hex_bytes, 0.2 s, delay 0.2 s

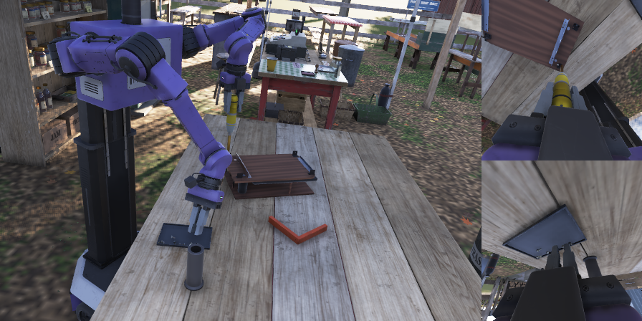R -63 646 836, -18 88 -43, 92 0 -39, 11. L 12 408 1223, 0 100 -1, -88 -1 -47, 34. Base. Camera 685, 4 45 89, 100 -10 0

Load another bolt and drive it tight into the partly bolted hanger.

7D98048277F47FF7E6E297F27F681D800800800FEE800800800
